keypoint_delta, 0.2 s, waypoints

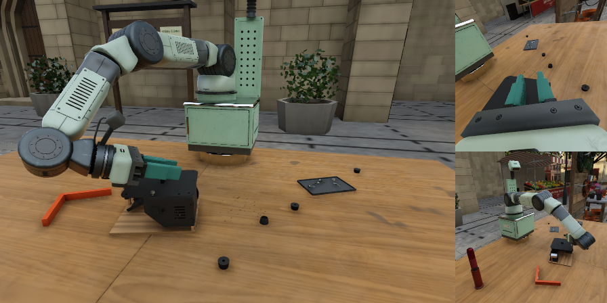R -120 208 489, 85 31 43, 44 3 -90, 26. Camera 353, 0 32 95, 100 0 0

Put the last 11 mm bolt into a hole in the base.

R537494494468513528482513536
